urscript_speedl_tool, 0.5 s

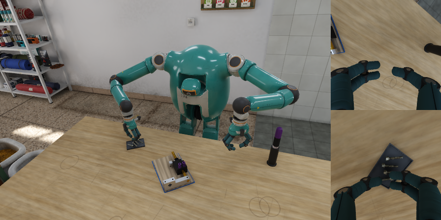R -277 859 1073, 0 100 0, 75 0 -66, 14, tips 0 -16 129, 12 15 130, -12 15 130. L 275 733 792, 0 100 0, 99 0 13, 22, tips 0 20 129, 12 -19 131, -12 -19 131. Base. Camera 906, -5 53 85, 100 9 0

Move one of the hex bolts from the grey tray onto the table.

speedl(in_tool([0.069, 0.008, 0.026, 0.00, 0.00, -0.03]), a=5) # right
rq_move(226) # right
set_thumb([0.000, 0.000, 0.000]) # right
set_index([0.000, 0.000, 0.000]) # right
set_middle([0.000, 0.000, 0.000]) # right
speedl(in_tool([0.000, 0.000, 0.000, 0.00, 0.00, 0.00]), a=5) # left
rq_move(211) # left
set_thumb([0.000, 0.000, 0.000]) # left
set_index([0.000, 0.000, 0.000]) # left
set_middle([0.000, 0.000, 0.000]) # left
set_base([0.000, 0.000, 0.000])
